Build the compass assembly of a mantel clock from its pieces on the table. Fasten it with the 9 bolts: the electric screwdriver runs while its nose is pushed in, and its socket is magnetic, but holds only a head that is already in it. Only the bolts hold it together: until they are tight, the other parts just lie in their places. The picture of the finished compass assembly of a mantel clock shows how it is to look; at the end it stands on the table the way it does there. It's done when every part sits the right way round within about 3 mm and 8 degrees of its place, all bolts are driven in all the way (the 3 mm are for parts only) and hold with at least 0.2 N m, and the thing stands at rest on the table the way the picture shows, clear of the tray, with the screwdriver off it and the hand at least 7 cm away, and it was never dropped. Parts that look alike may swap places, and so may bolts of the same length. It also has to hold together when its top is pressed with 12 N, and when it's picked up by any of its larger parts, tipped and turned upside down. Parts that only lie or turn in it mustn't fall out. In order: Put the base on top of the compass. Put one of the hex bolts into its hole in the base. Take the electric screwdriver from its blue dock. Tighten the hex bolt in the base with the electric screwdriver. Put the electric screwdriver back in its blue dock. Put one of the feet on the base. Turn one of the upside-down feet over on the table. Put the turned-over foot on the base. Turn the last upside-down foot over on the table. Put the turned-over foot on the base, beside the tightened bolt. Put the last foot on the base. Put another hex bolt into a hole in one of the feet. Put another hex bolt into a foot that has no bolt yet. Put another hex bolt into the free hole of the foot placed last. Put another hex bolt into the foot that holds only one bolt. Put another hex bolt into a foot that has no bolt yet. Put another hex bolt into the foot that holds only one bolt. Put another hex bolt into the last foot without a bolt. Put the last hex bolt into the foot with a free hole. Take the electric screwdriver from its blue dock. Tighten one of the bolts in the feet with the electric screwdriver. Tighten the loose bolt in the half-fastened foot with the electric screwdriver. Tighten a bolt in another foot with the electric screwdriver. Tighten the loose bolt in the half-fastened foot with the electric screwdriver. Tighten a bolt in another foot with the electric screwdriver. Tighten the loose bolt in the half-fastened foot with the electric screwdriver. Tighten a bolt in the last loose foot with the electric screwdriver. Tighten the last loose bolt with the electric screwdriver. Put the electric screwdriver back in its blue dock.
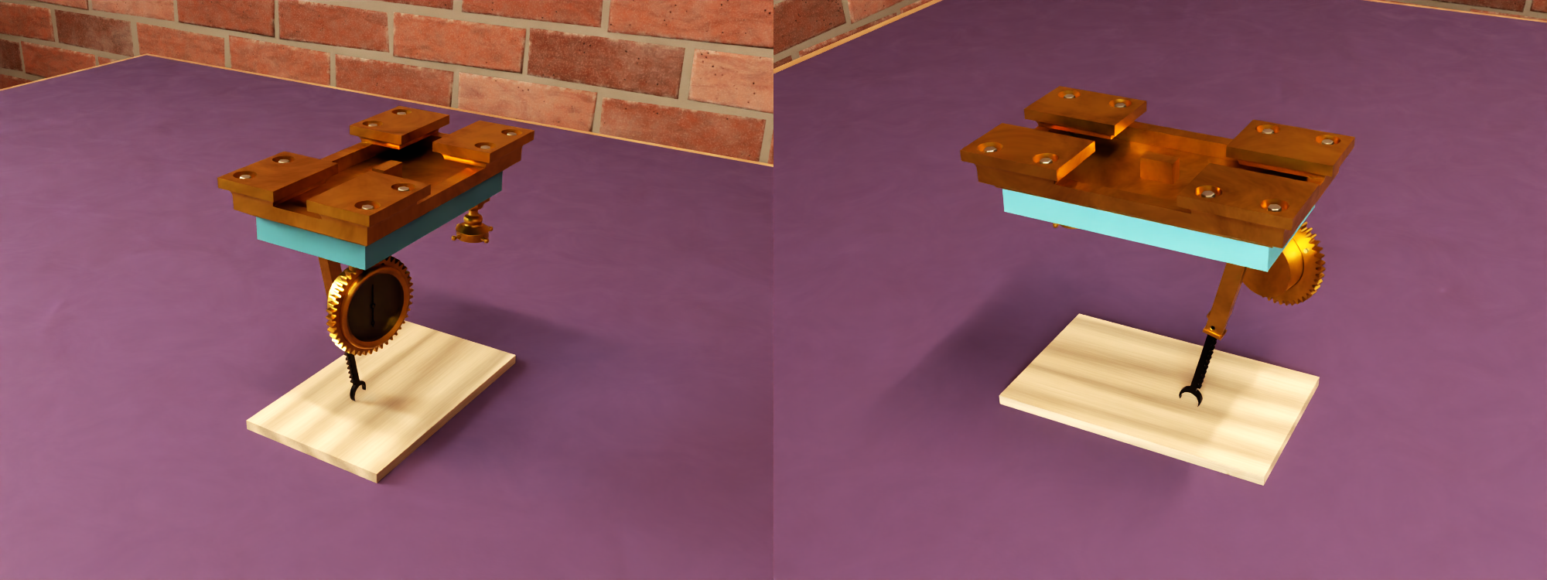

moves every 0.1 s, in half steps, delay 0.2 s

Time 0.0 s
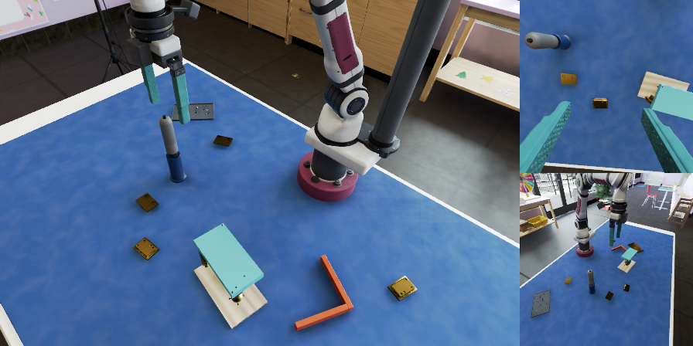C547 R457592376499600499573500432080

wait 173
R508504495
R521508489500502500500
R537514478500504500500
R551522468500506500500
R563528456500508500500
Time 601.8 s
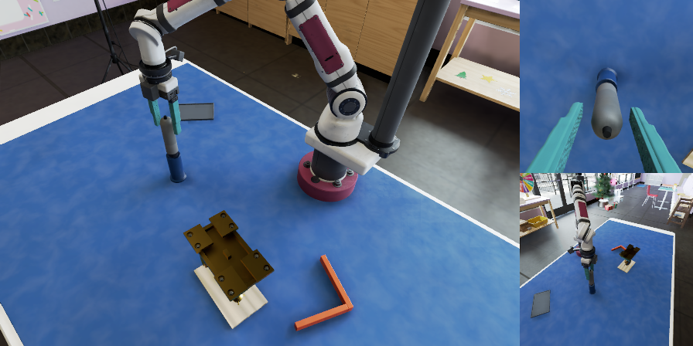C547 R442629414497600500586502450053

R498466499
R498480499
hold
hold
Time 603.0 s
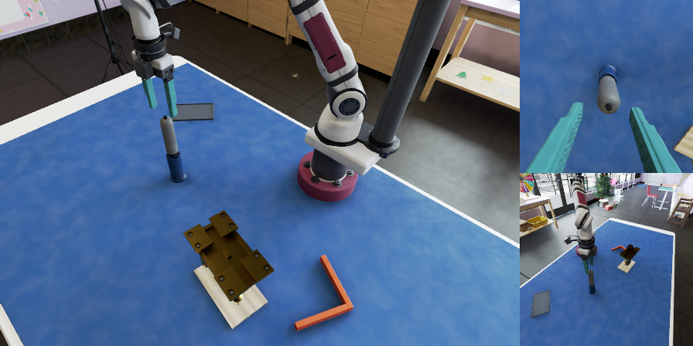C547 R442620414498600500586502450053

hold
hold
hold
hold
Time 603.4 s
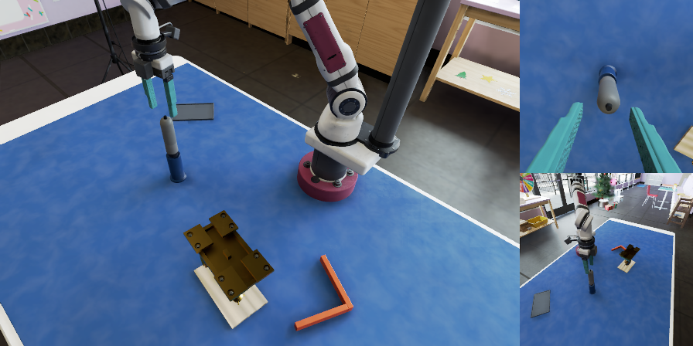C547 R442620414498600500586502450053

done
